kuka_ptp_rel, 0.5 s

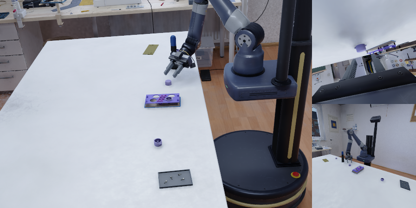R joints 34 50 117 89 64 15, 443 -18 52, 57 70 -43, -77 64 0, 46. Torso joints 430. Base. Camera 443 1707 900, 4 -86 -51, -100 -1 -8

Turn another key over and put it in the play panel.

PTP_REL {A1 -1.15, A2 2.53, A3 -0.87, A4 1.93, A5 -0.25, A6 -1.83}
